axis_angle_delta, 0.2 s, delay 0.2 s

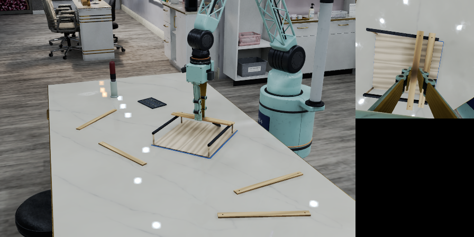R 553 183 98, 0 1 -100, -70 -71 0, 21. Base. Camera 1126 1828 786, -25 -89 -38, -96 28 -1

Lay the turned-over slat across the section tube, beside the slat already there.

position: 0.2 -0.2 -1.0; gripper: 1.0
